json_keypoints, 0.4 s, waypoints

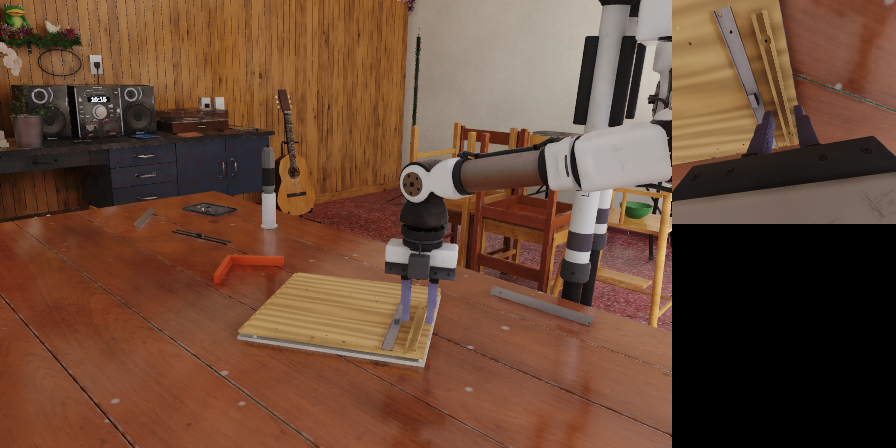R 551 -334 51, 0 0 -100, -29 96 0, 28. Base. Camera 1346 -8 439, -82 -50 -27, -53 85 2
{"arm": {"points": [550.6, -333.7, 171.4, 558.1, -356.7, 51.4, 544.0, -310.6, 51.4]}, "base": [0.0, 0.0, 0.000]}

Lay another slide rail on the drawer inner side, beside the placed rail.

{"arm": {"points": [551.2, -264.0, 204.6, 568.3, -281.4, 84.7, 535.4, -246.2, 84.5]}, "base": [0.0, 0.1, 0.000]}
